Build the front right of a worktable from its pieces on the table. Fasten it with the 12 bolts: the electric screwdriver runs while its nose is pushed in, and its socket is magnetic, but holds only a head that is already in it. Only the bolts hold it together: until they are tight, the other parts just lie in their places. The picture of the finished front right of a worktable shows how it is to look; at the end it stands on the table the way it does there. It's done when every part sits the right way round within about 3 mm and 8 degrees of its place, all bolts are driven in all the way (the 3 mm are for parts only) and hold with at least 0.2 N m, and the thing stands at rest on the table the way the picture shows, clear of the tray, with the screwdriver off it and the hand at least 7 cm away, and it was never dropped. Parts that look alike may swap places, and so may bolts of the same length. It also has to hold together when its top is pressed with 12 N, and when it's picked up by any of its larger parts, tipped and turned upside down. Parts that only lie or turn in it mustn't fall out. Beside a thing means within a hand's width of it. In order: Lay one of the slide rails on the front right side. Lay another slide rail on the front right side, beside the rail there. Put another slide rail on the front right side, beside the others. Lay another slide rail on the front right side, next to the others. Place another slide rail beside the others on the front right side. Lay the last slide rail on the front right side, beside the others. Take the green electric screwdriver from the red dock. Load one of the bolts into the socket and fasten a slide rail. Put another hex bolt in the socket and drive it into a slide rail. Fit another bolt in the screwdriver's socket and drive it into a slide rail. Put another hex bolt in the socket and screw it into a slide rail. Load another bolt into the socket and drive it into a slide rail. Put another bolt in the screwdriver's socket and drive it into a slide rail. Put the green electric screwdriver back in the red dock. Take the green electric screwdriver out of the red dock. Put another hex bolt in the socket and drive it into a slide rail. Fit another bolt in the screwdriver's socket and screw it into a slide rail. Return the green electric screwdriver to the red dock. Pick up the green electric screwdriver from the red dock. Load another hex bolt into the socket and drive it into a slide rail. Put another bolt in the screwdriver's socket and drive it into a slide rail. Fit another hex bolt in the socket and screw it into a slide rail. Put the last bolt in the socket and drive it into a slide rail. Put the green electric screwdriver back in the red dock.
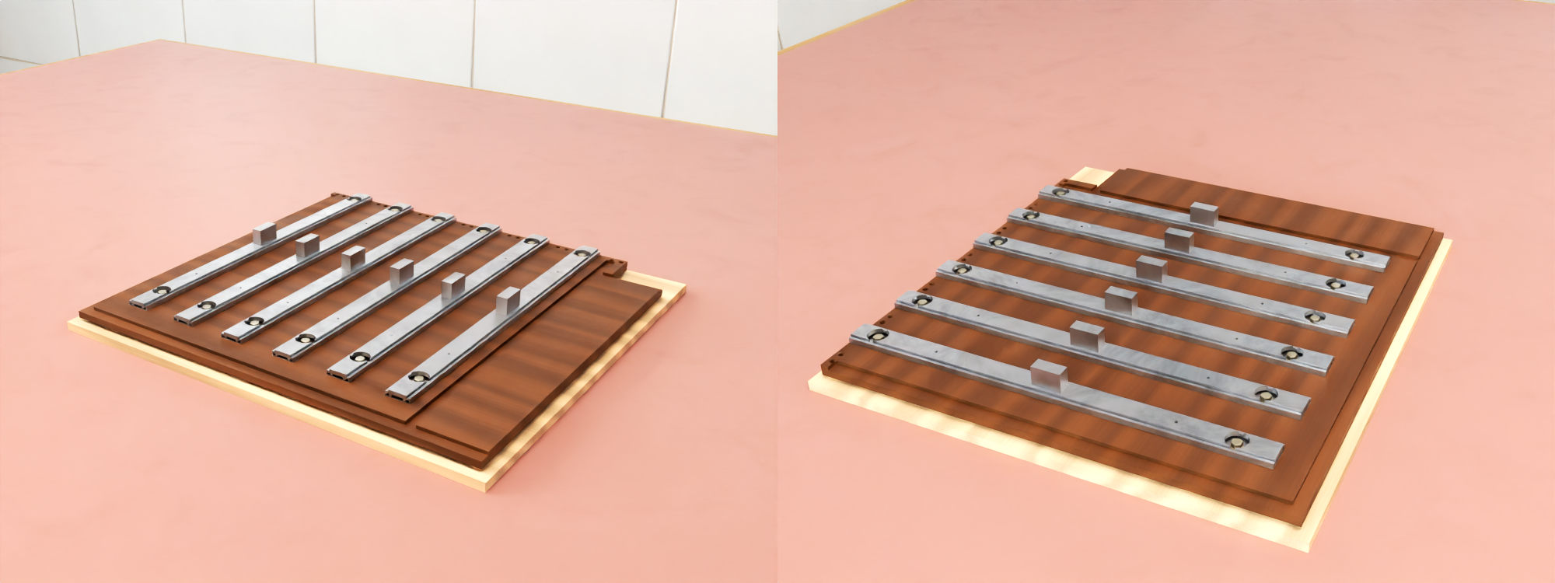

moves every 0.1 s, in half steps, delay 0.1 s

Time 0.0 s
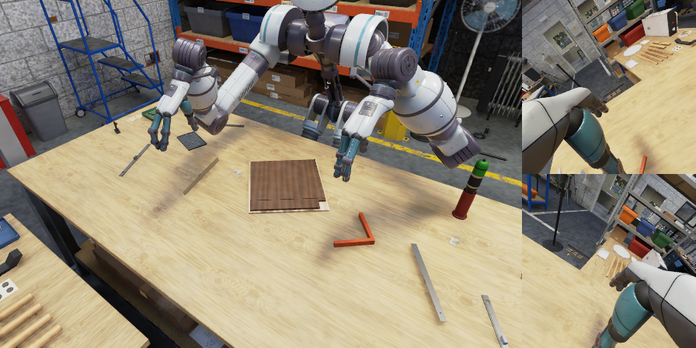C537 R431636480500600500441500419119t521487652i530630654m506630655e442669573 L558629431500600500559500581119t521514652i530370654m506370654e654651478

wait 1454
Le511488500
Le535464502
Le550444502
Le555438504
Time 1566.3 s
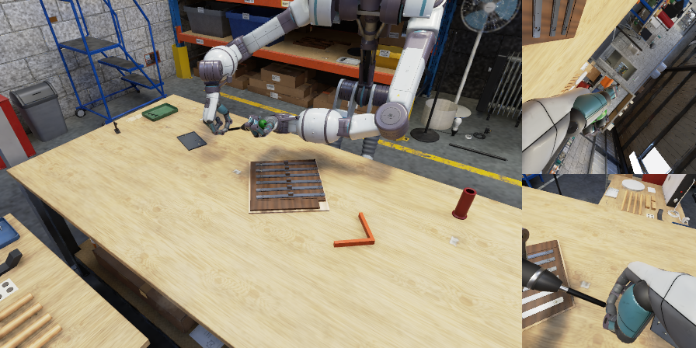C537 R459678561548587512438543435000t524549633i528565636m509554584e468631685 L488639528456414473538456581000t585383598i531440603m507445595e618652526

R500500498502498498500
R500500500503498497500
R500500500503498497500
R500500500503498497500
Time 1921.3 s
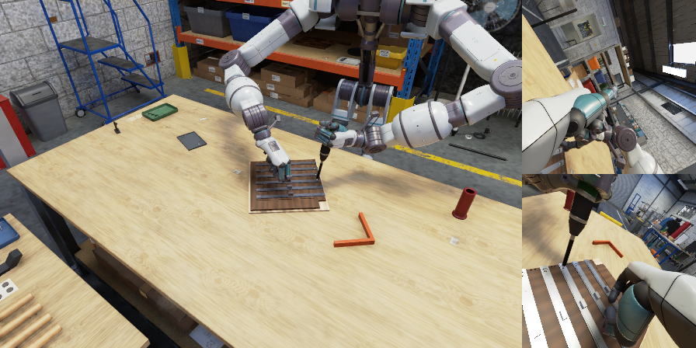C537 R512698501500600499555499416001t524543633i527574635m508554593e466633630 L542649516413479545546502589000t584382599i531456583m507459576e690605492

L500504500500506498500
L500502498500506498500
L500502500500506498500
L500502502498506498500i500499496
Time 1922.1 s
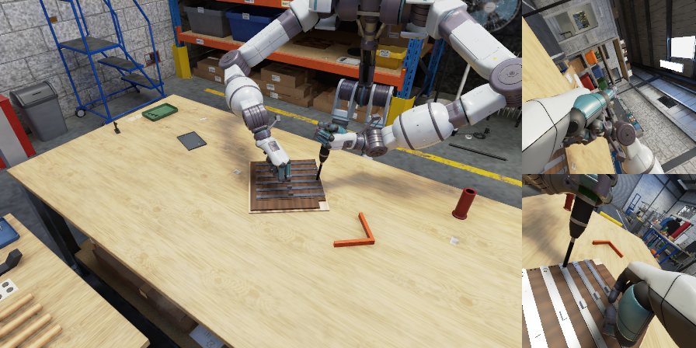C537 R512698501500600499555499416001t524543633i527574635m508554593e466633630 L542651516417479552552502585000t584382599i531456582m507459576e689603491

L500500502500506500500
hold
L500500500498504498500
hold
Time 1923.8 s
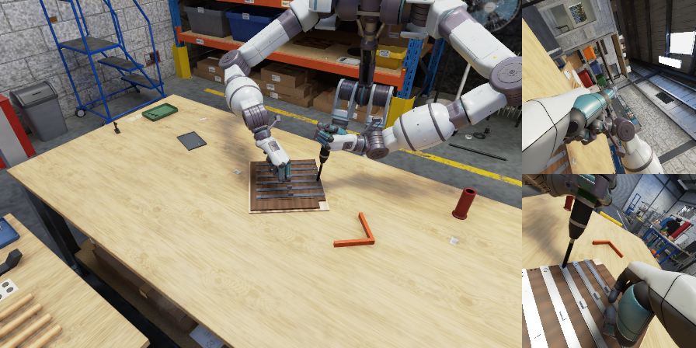C537 R512698501500600499555499416001t524543633i527574635m508554593e466633630 L542652517419480555556502583000t584382599i531457582m507459576e688602491

hold
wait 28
L500502500
L498504500
L496506501
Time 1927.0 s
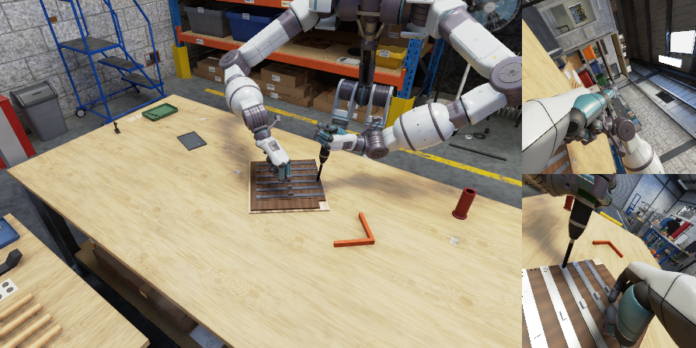C537 R512698501500600499555499416001t524543633i527574635m508554593e466633630 L542652517419480555556502583000t584382599i531457582m507459576e689602491

L497508503
hold
L498504502
Le490502500
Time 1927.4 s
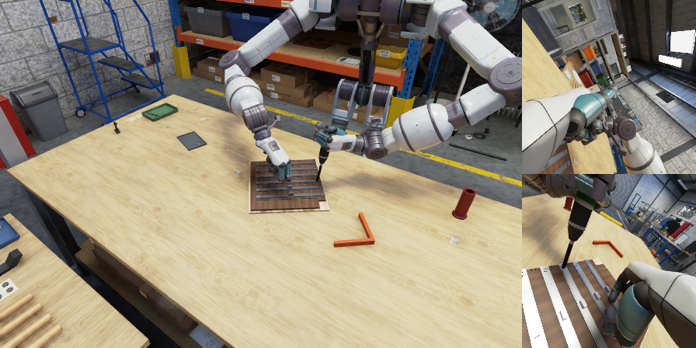C537 R512698501500600499555499416001t524543633i527574635m508554593e466633630 L542653518419481555556502583000t584382599i531457582m507459576e688603491

L500504500
hold
hold
hold
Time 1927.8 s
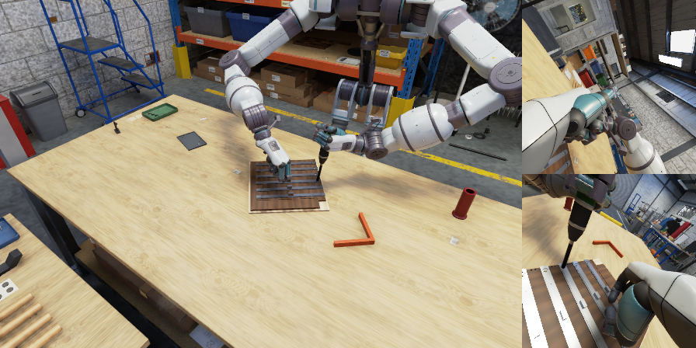C537 R512698501500600499555499416001t524543633i527574635m508554593e466633630 L541653518419481555556502583000t584382599i531456583m507459577e688603490

L504504499
hold
L502504498
L502502500i500499496
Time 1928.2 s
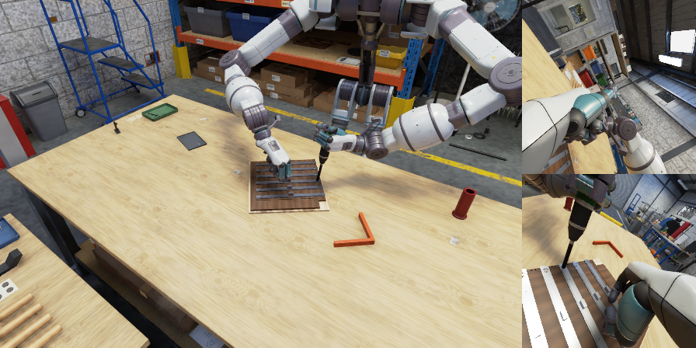C537 R512698501500600499555499416001t524543633i527574635m508554593e466633630 L542653518419481555556502583000t583382599i531457582m507459576e688602491

L502498500
L502496500
L502496500
L502496500
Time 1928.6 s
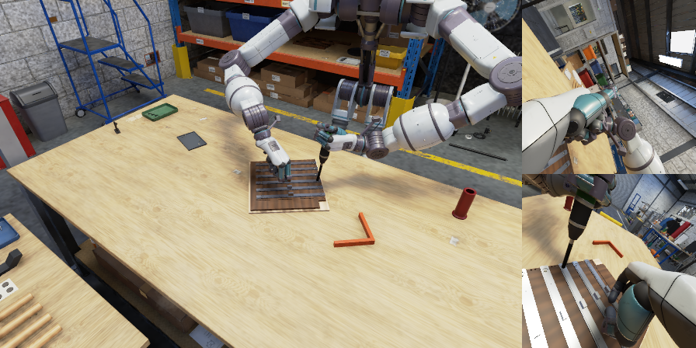C537 R512698501500600499555499416001t524543633i527574635m508554593e466633630 L542652517419481555556502583000t583382599i531457582m507459576e688602491

hold
hold
L500498500500500500500
hold
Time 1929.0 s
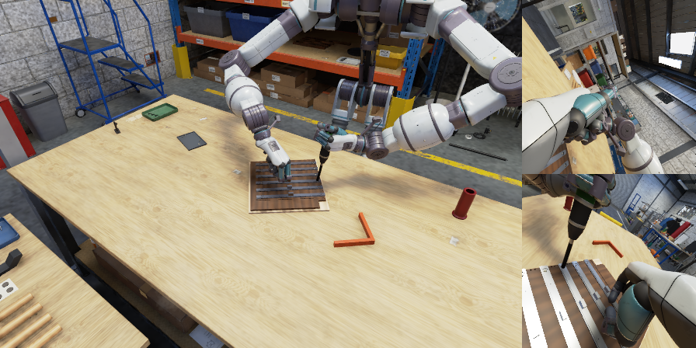C537 R512698501500600499555499416001t524543633i527574635m508554593e466633630 L542652517419479555556502583000t583382599i531457582m507459576e689603491

hold
hold
hold
hold
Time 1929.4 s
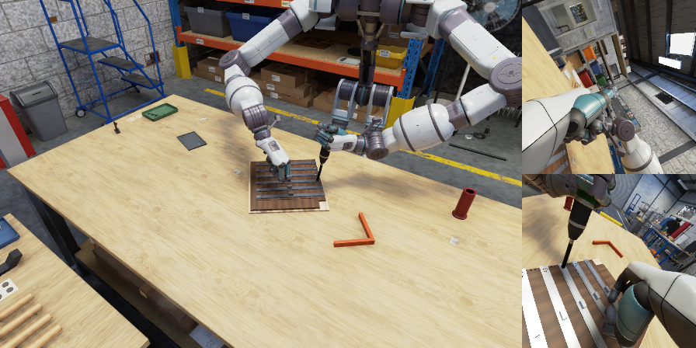C537 R512698501500600499555499416001t524543633i527574635m508554593e466633630 L542652517419479555556502583000t583382599i531457582m507459575e688603491

Lm501497496
hold
hold
Li500498496
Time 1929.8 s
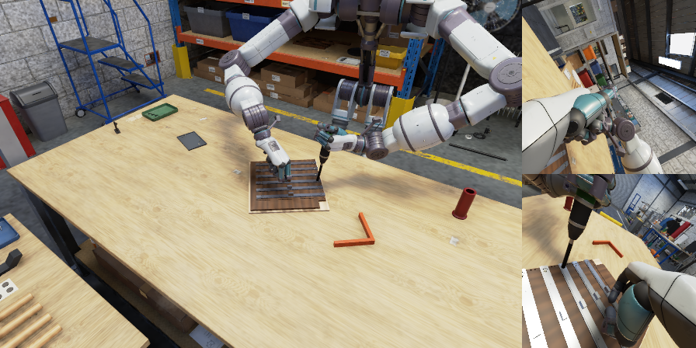C537 R512698501500600499555499416001t524543633i527574635m508554593e466633630 L542652517419479555556502583000t583382599i531457581m507459575e688603491

Lm500497496
hold
hold
hold
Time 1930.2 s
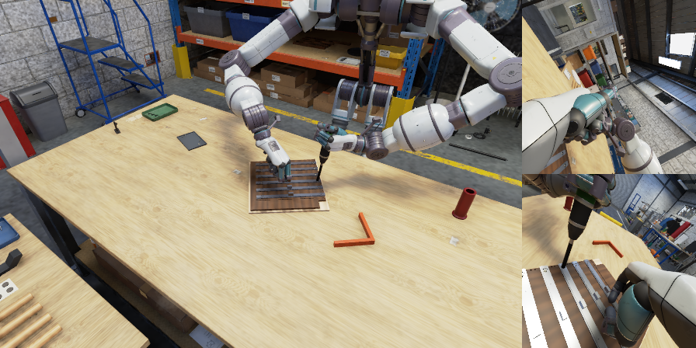C537 R512698501500600499555499416001t524543633i527574635m508554593e466633630 L542652517419479555556502583000t583382599i531457581m507460575e688603491

L500500500
L500502500
L498506500
L498508502
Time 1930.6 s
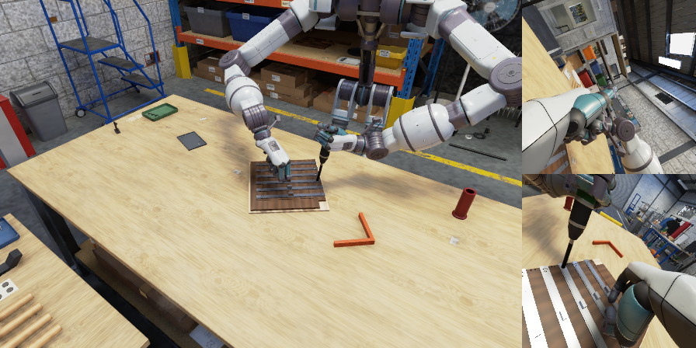C537 R512698501500600499555499416001t524543633i527574635m508554593e466633630 L542652517419479555556502583000t583382599i531457581m507460575e688603491

hold
L500506500
hold
hold
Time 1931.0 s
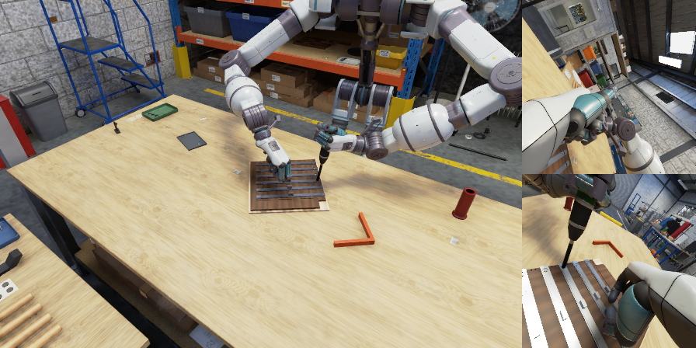C537 R512698501500600499555499416001t524543633i527574635m508554593e466633630 L542653517419480555556502583000t583382599i531457581m507460575e688603491

L498504500
L498506500e492502500
L500506500
hold
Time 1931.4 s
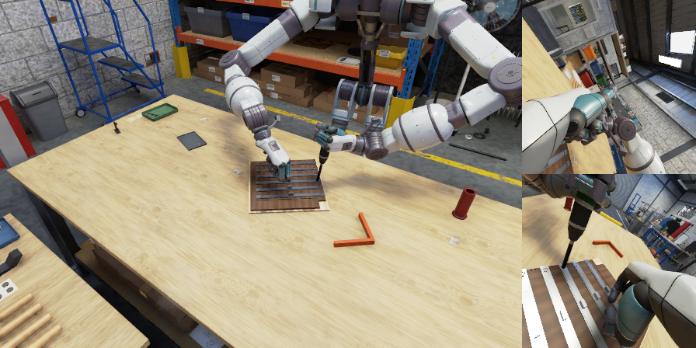C537 R512698501500600499555499416001t524543633i527574635m508554593e466633630 L542653517419480555556502583000t583382599i531457581m507460575e688603491

hold
L500506502
hold
L500506500
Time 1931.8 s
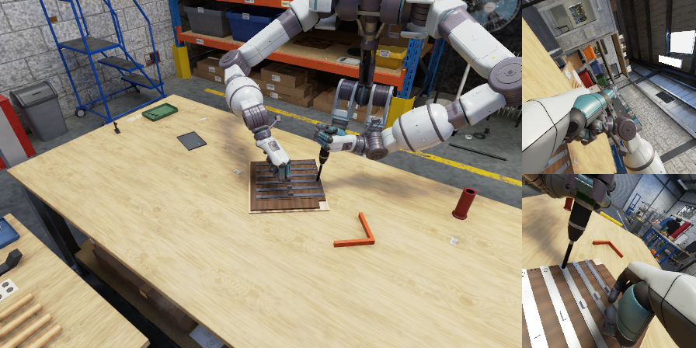C537 R512698501500600499555499416001t524543633i527574635m508554593e466633630 L542653518419480555556502583000t583382599i531457581m507460575e688603491

hold
hold
hold
L500506498
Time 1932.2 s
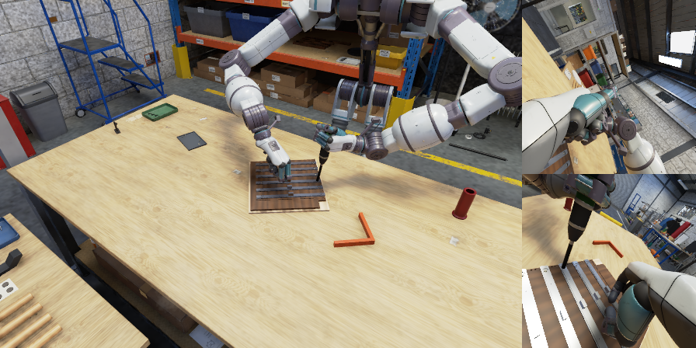C537 R512698501500600499555499416001t524543633i527574635m508554593e466633630 L542653517419480555556502583000t583382599i531457581m507460575e688603491

hold
hold
hold
hold
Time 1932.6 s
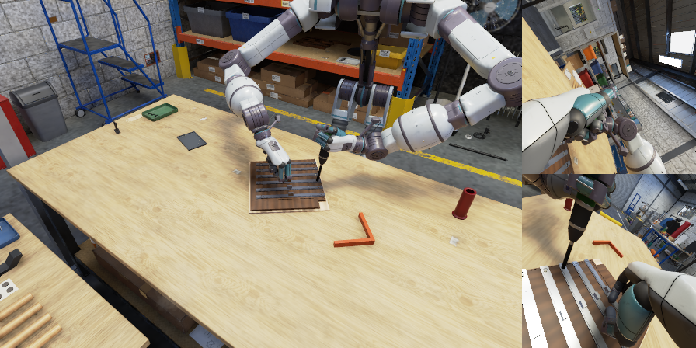C537 R512698501500600499555499416001t524543633i527574635m508554593e466633630 L542653517419480555556502583000t583382599i531457582m507459576e688603491

hold
hold
L500504500
L502502500
L502500500
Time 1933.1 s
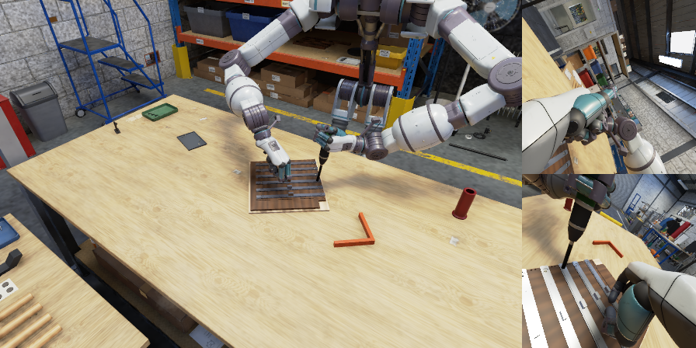C537 R512698501500600499555499416001t524543633i527574635m508554593e466633630 L542653517419480555556502583000t583382599i531457581m507460575e688603491

L502500498
hold
hold
L500502500
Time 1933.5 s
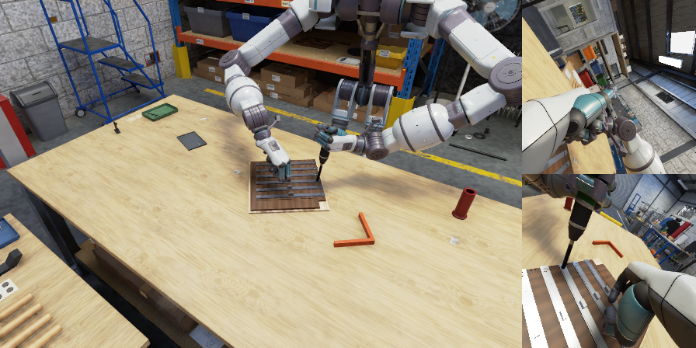C537 R512698501500600499555499416001t524543633i527574635m508554593e466633630 L542653517419480555556502583000t583382599i531457581m507460575e688602491

hold
hold
hold
hold
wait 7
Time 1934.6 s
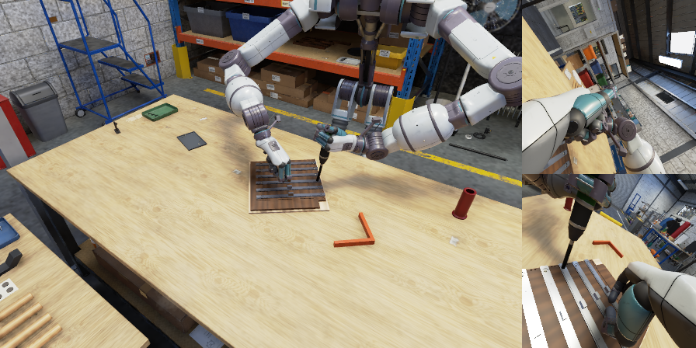C537 R512698501500600499555499416001t524543633i527574635m508554593e466633630 L542653517419480555556502583000t583382599i531457581m507460575e688602491

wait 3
L502504502
L500506502
L500510500
L498510500
hold
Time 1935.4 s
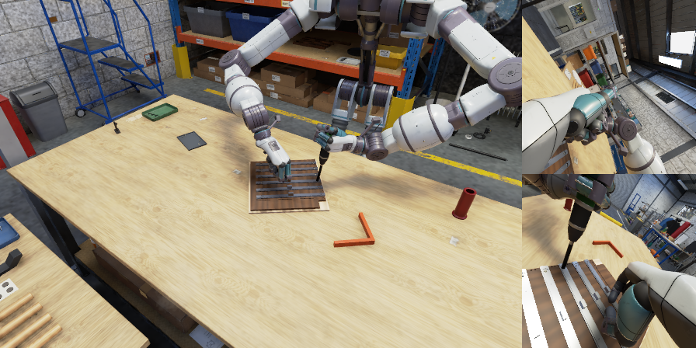C537 R512698501500600499555499416001t524543633i527574635m508554593e466633630 L542653517419480555556502583000t583382599i531457582m507459576e688603491

hold
L500504500
L500502500
L502496500
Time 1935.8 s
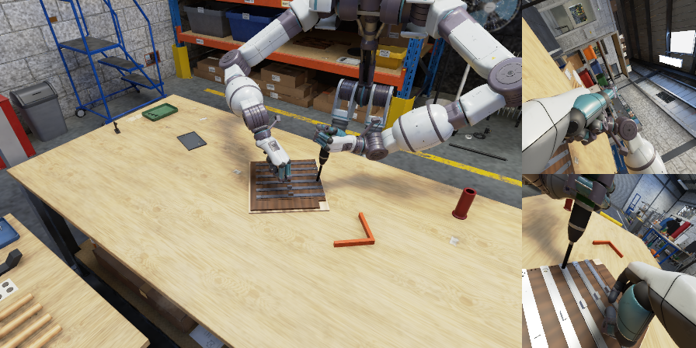C537 R512698501500600499555499416001t524543633i527574635m508554593e466633630 L542653517419481555556502583000t583382599i531457581m507460576e688603491

L503494497
L503496497
L502496498
L502494498
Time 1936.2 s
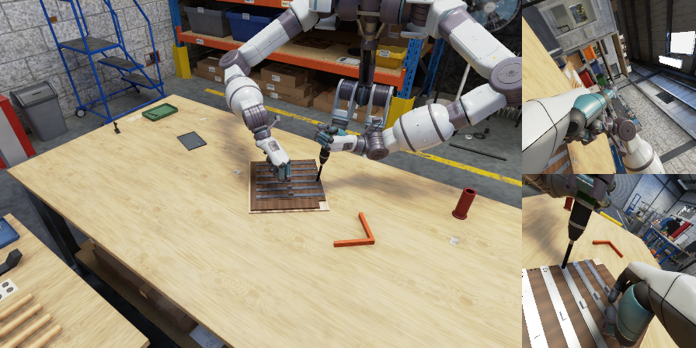C537 R512698501500600499555499416001t524543633i527574635m508554593e466633630 L542653517419480555556502583000t583382599i531457581m507460575e688603491

L502492500
L502490500
hold
hold
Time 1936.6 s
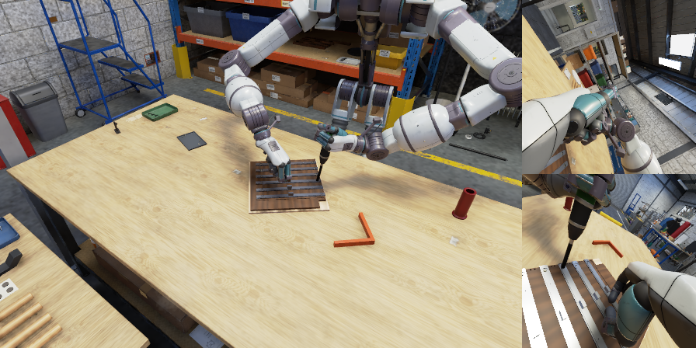C537 R512698501500600499555499416001t524543633i527574635m508554593e466633630 L543652517420478555556502583000t583382599i531457581m507460575e689603491

hold
hold
hold
hold
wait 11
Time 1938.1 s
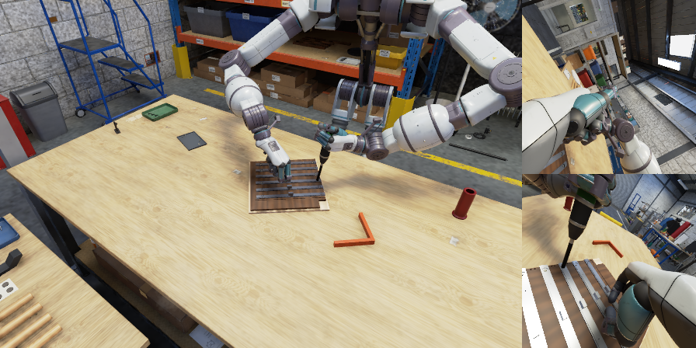C537 R512698501500600499555499416001t524543633i527574635m508554593e466633630 L543651517420477555556502583000t583382599i531457581m507460575e689603491

L500504502e497494497
L500506502
L500504502
hold
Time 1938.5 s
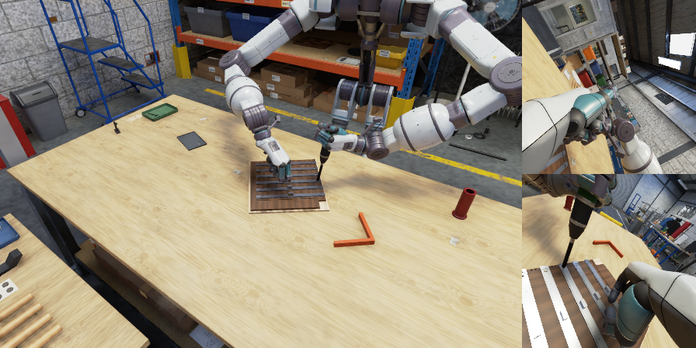C537 R512698501500600499555499416001t524543633i527574635m508554593e466633630 L543651517419479555556502583000t583382599i531457581m507460575e688602491

L500504500
hold
hold
hold
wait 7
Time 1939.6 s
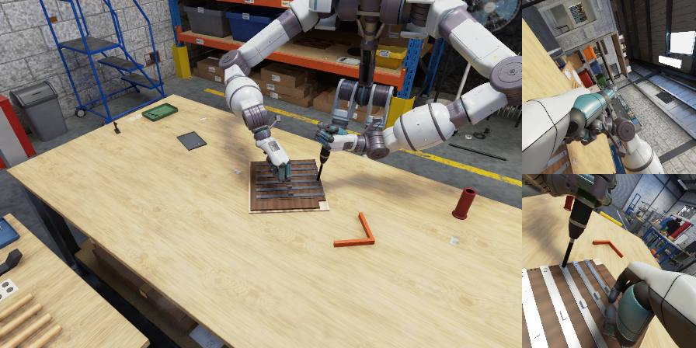C537 R512698501500600499555499416001t524543633i527574635m508554593e466633630 L543652517419480555556502583000t583382599i531457581m507460575e689602490

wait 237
L500502500
L500500500
L500498500
L500494500
hold
L500494500
L500496500
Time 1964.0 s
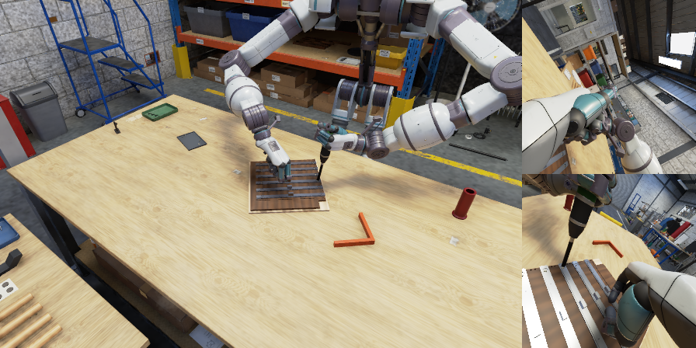C537 R512698501500600499555499416001t524543633i527574635m508554593e466633630 L543651517419479555556502583000t583382599i531457581m507460575e689602491

hold
hold
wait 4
L500496500
L500494500
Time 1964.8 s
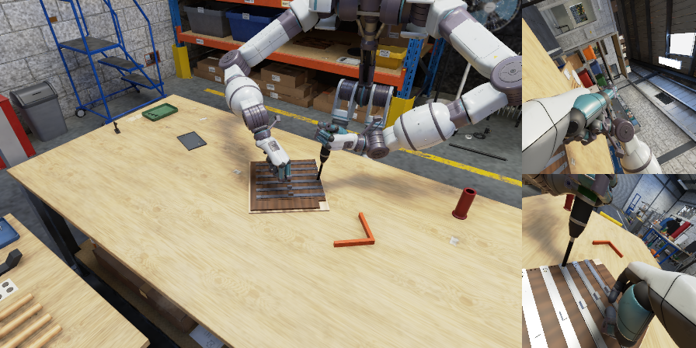C537 R512698501500600499555499416001t524543633i527574635m508554593e466633630 L543651517419479555556502583000t583382599i531457581m507460575e689602491

L500490500
L500488502
L500486502
L500486502
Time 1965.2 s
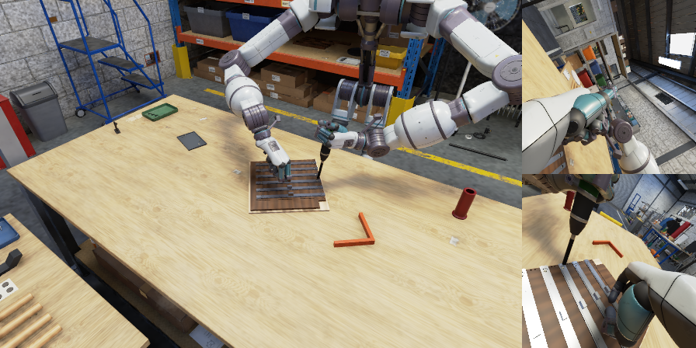C537 R512698501500600499555499416001t524543633i527574635m508554593e466633630 L543648517419479555556502583000t583382599i531457581m507460575e690601491

L500488500
L500492500
hold
hold
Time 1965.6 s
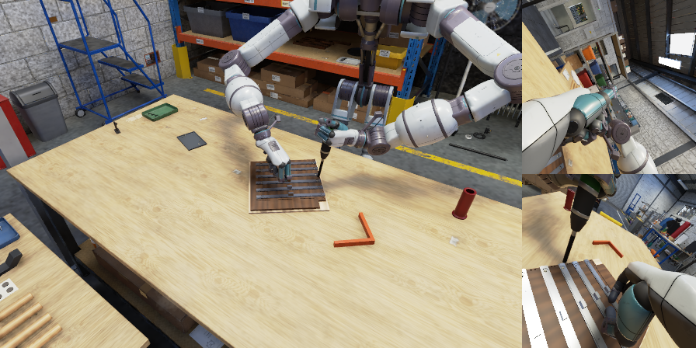C537 R512698501500600499555499416001t524543633i527574635m508554593e466633630 L543647517419479555556502583000t583382599i531457581m507460575e691600491

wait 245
L502490500e500490498
L504474499
L509460496500498502500
L521456491505496505500
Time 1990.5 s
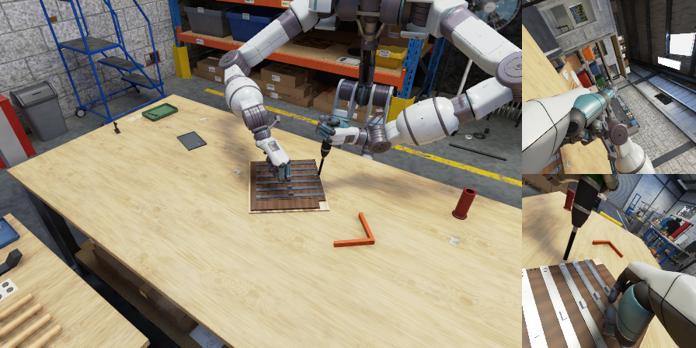C537 R512698501500600499555499416001t524543633i527574635m508554593e466633630 L543643517419478555556502583000t583382599i531457581m507460575e691598490

L528462488510494510500e526494507
L529474481511492512500
L530482479511492514500
L532480477511492514500
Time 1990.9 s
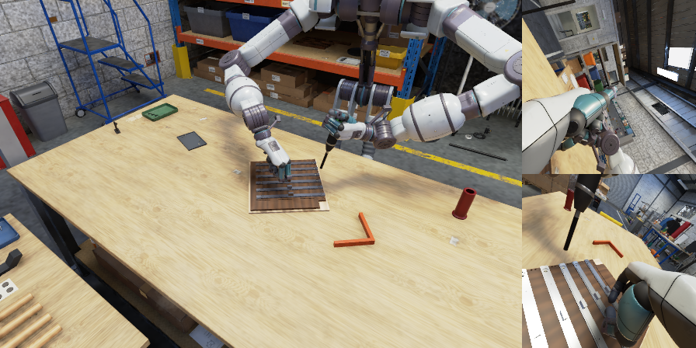C537 R512698501500600499555499416001t524543633i527574635m508554593e466633630 L549636513419468549552500586000t583382599i531457581m507460575e697597492

L538482475511490512500e527504512
L544484470510488510500
L546488467510488508500
L546490467508488507500e536498515
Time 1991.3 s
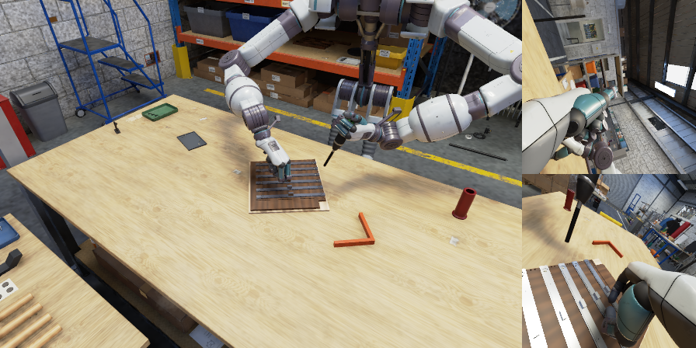C537 R512698501500600499555499416001t524543633i527574635m508554593e466633630 L558632506418458539545497589000t583382599i531457581m507460575e704598495

Re498494498 L546490469505488505500
L549490471505488503500
L551490470503488503500
L551498470502488502500
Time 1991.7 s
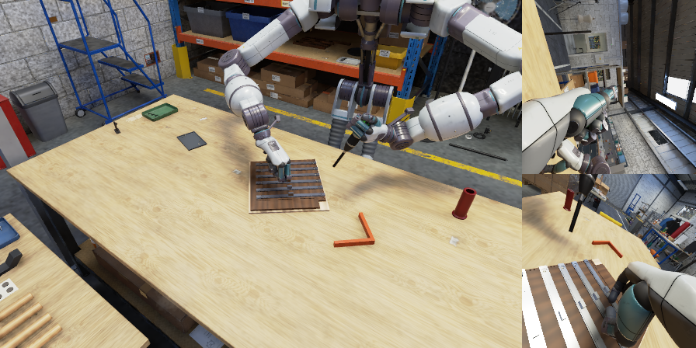C537 R512697501500600499555499416001t524543633i527574635m508554593e466632630 L568630499417453530537494593000t583382599i531457581m507460575e712597498

L548496469502488502500e536490517
L549490471502488500500
L547492473502488498500
L549496473502488498500
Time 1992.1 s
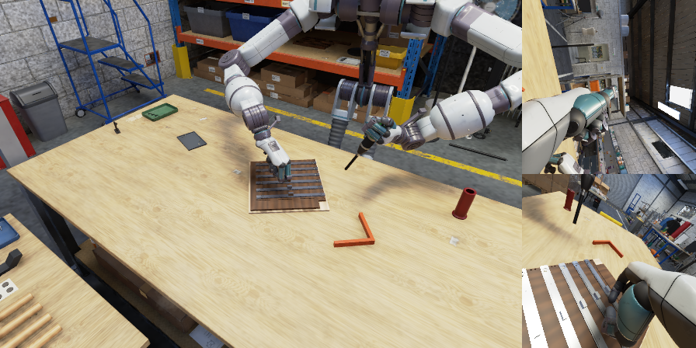C537 R512698501500600499554499416001t524543633i527574635m508554593e466633630 L579629492415452522528493596000t583382599i531457581m507460575e721595502

L549500473502488498500e533486521
L549498471502488498500
L549496473499488496500
L550498477499488494500
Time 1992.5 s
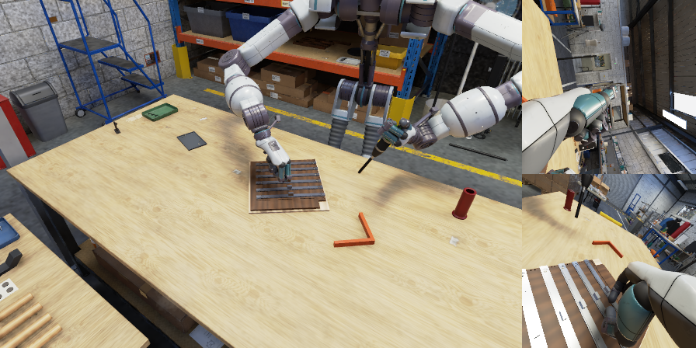C537 R512698501500600499555499416001t524543633i527574635m508554593e466632630 L589629486413453514520492598000t583382599i531457581m507460575e729592507

L553496478501488494500
L553494478501488494500e537478529
L554496476499488494500
L552498474498488492500
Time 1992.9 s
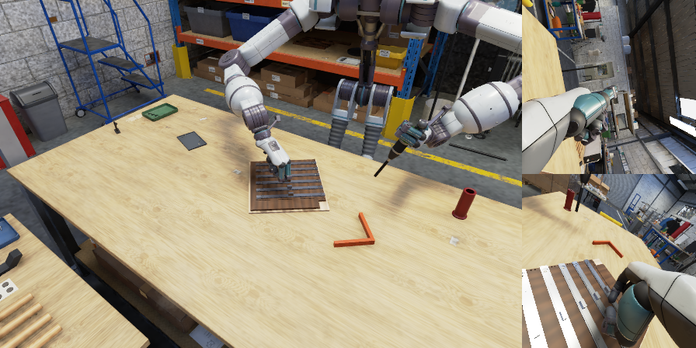C537 R512698501500600499555499416001t524543633i527574635m508554593e466633630 L601628480410457506510491599000t583382599i531457581m507460575e738588514

L552502474498490492500
L552498476498490492500
L554496478500490490500
L555494480499490488500
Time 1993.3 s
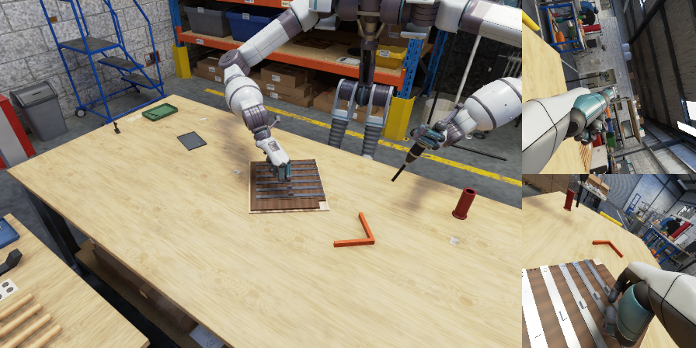C537 R512698501500600499555499416001t524543633i527574635m508554593e466633630 L612629475408462499502492600000t583382599i531457581m507460575e746585521

L553494480497490488500
L553494480497490488500
L551492481497490488500
L553490478497490486500
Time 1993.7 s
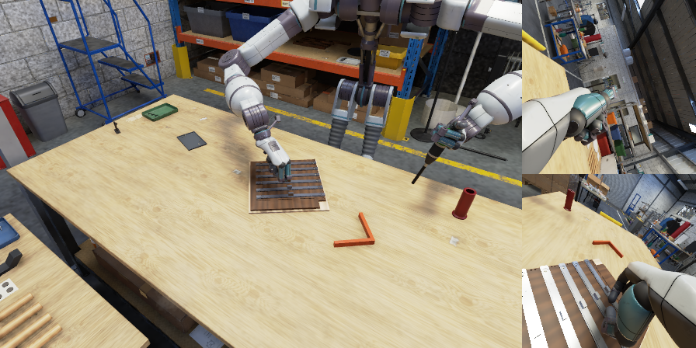C537 R512698501500600499555499416001t524543633i527574635m508554593e466632630 L624628470405469493494493600000t583382599i531457581m507460575e755581530

L553488478497490486500
L555488480497490486500
L555488482498492484500
L556488484498492484500
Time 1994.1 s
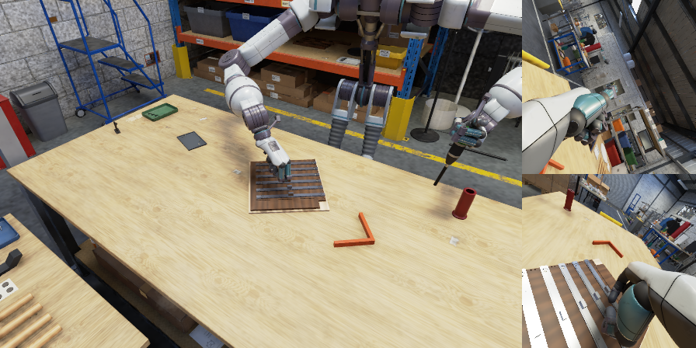C537 R512698501500600499555499416001t524543633i527574635m508554593e466632630 L635627465403478486487496599000t583382599i531457581m507460575e762577540

L558488483497492484500
L557492481497492484500e526488554
Re500500500 L553490482497492484500
L544490486497494486500e520492545
